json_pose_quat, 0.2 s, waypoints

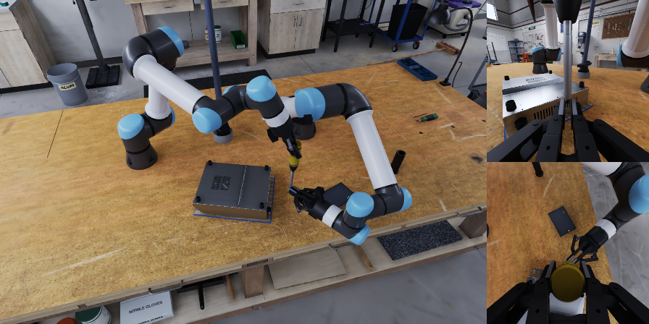R 518 172 315, 8 46 -88, 98 -20 -1, 36. L 537 184 108, -85 -52 0, -52 85 0, 8. Camera 1235 -185 999, -71 17 -69, 25 97 -2
{"right": {"position": [0.518, 0.172, 0.315], "rotation": [0.157, -0.752, -0.614, -0.183], "gripper": 0.036}, "left": {"position": [0.537, 0.184, 0.108], "rotation": [0.682, 0.191, -0.680, 0.191], "gripper": 0.008}}

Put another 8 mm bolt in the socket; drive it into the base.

{"right": {"position": [0.518, 0.169, 0.323], "rotation": [0.157, -0.751, -0.614, -0.183], "gripper": 0.026}, "left": {"position": [0.544, 0.189, 0.106], "rotation": [0.680, 0.187, -0.684, 0.184], "gripper": 0.009}}
